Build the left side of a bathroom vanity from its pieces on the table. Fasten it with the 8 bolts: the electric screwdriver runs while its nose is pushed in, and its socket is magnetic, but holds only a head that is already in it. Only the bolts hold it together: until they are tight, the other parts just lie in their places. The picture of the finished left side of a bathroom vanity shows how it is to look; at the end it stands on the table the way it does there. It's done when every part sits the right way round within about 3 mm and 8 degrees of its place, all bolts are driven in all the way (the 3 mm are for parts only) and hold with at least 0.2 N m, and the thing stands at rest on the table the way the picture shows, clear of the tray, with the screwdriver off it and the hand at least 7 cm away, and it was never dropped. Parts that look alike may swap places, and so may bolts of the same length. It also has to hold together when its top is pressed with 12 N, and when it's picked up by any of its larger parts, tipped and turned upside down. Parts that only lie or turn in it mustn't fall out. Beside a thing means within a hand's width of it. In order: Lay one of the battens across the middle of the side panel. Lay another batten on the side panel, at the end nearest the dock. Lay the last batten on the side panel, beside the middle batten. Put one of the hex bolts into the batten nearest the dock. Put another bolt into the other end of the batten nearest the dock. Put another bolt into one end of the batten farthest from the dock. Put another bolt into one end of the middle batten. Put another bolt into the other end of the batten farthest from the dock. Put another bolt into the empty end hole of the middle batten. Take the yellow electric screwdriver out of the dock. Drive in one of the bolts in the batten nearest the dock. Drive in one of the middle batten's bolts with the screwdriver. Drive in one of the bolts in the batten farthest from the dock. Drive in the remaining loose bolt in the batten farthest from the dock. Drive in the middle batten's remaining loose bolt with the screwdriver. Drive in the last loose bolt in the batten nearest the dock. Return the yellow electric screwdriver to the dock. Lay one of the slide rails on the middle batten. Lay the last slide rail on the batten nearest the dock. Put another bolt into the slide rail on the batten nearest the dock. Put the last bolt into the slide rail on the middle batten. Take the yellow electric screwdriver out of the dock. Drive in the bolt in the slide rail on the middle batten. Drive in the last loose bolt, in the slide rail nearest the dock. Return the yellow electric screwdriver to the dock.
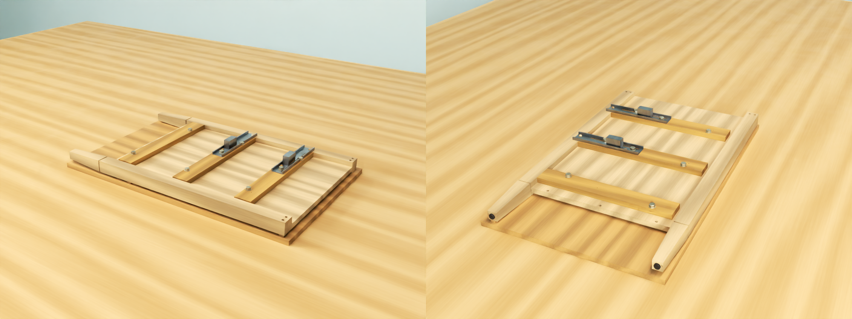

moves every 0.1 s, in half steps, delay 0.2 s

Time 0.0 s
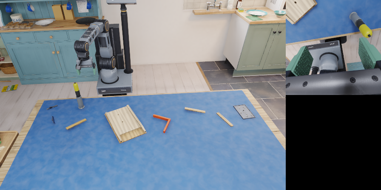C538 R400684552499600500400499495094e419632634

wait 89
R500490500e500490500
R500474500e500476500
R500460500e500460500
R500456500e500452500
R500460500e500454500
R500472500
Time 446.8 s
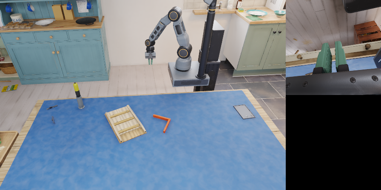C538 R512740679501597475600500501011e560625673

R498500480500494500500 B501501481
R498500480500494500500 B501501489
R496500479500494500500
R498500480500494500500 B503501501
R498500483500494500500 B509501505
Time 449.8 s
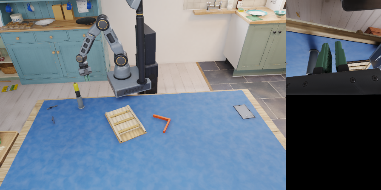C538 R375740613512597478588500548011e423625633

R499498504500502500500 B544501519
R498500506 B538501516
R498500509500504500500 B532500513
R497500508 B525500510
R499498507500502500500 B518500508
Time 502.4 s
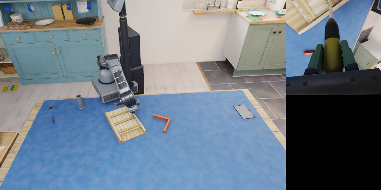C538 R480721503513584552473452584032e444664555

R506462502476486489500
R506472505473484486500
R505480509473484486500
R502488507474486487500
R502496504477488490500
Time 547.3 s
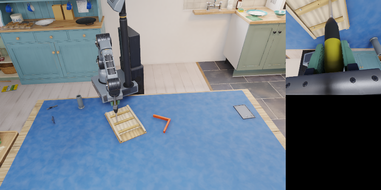C538 R447720516490595529405499469032e432637576

R459508488510500475500
R456510488510500475500
R456514488510500475500
R457518487510500475500
R462518487510500477500
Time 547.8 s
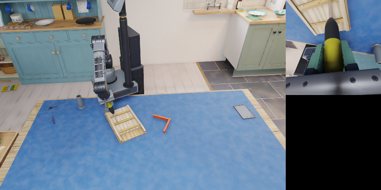C538 R438721513509593535407520469032e425638572

R466518488509500479500
R471518492508500483500
R478516495506498487500
R484512500503498492500
R492506501502500497500
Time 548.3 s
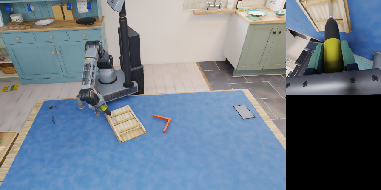C538 R428725510531585542415545473032e416644565

R497500500
R502498501
hold
R500498503
hold
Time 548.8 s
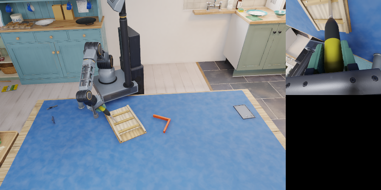C538 R426725510534584543416548473032e415645564

hold
hold
hold
hold
hold
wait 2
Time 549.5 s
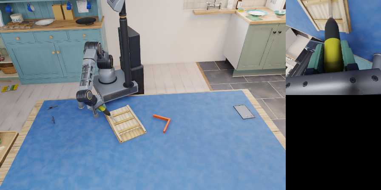C538 R427725510534584543416547473032e415645564

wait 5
R499494502
R500480503
R502464507500498503500
R504452511498496506500
R508448522494492513500
R517450536491488521500
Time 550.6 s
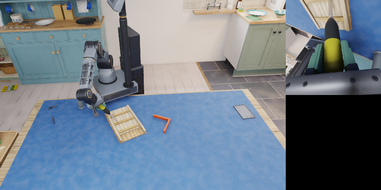C538 R427721510532584543416546473032e415644566

R523458549487486526500
R522470553486484527500
R522480553487484526500
R522486553487484526500
R519494550489486524500
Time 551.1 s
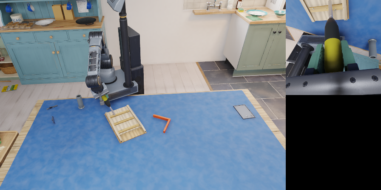C538 R431710520510592537412526460032e421632580

R518502545491488521500
R516512538492490517500
R513520528494492513500
R509524520495494509500
R505522509
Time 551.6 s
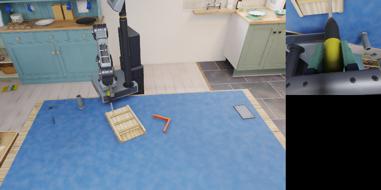C538 R436710532487595528415503447032e425626593

R500516503
hold
hold
hold
R500498500
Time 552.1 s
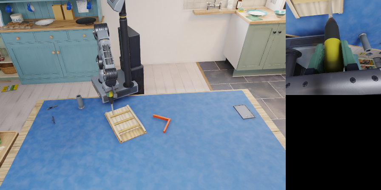C538 R437715535482595525416499445032e426626594

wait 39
R500500500
R497502500
R497506500
R497506500
R500506500
R500506500
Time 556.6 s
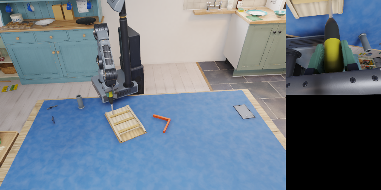C538 R437716535482595525416499445032e426626593

R500506500
R500506500
R500504500
R500504500
R500506500
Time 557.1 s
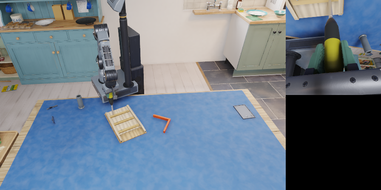C538 R437718535482595525416499445032e427627592

R500506500
R500506500
hold
R499504502
R499504502
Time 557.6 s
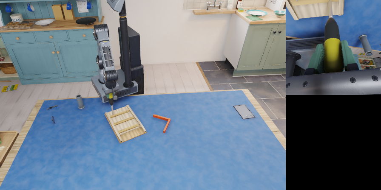C538 R437719535482595526416499445032e427627592

R500506500
R500506500
hold
R499506502
hold
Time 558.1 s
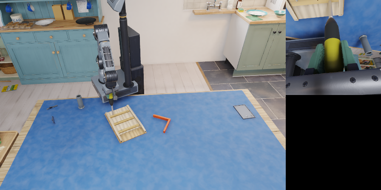C538 R437719535482595526416499445032e427627592

R500506500
hold
hold
hold
hold
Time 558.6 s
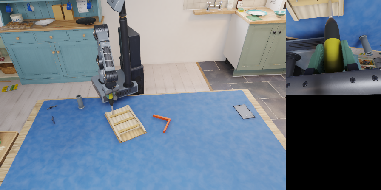C538 R437719535482595525416499445032e427627591

hold
hold
hold
R498504499
R500504497
